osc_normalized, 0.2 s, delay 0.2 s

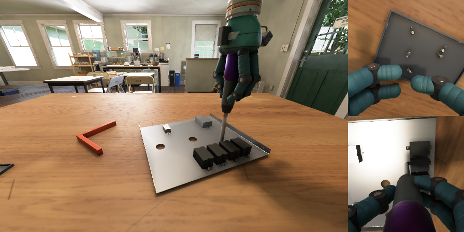R 492 -134 164, 0 -2 -100, -94 -35 1, 19, tips 0 -18 145, 12 17 146, -12 19 147. L 358 489 56, 0 0 -100, 39 -92 0, 9, tips 0 14 129, 12 -13 131, -12 -13 130. Base. Head 0 24. Camera 195 0 238, 91 0 -41, 0 -100 0

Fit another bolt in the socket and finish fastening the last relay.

[-0.026, -0.006, -0.006, 0.000, 0.000, 0.000, 0.93, 0.000, 0.000, 0.000, 0.000, 0.000, 0.000, 0.000, 0.000, 0.000, 0.014, 0.006, -0.053, 0.000, 0.000, -0.028, 0.85, 0.000, 0.000, 0.000, 0.000, 0.000, 0.000, 0.000, 0.000, 0.000, 0.000, 0.000, 0.000, 0.000, 0.000]
